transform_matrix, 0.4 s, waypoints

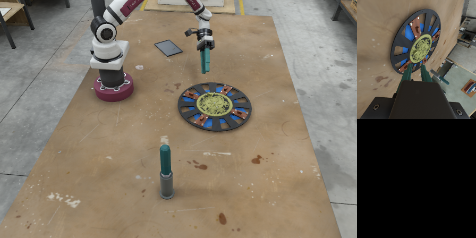R 399 58 857, 10 -76 -64, 44 -55 72, 23. Camera 385 -996 1563, -7 72 -69, 100 10 0
matrix: 0.895 0.436 0.097 0.399 0.348 -0.546 -0.762 0.058 -0.280 0.716 -0.640 0.857; gripper: 0.023

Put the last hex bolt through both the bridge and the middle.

matrix: 0.992 -0.102 0.078 0.367 -0.027 -0.762 -0.648 0.133 0.126 0.640 -0.758 0.864; gripper: 0.020
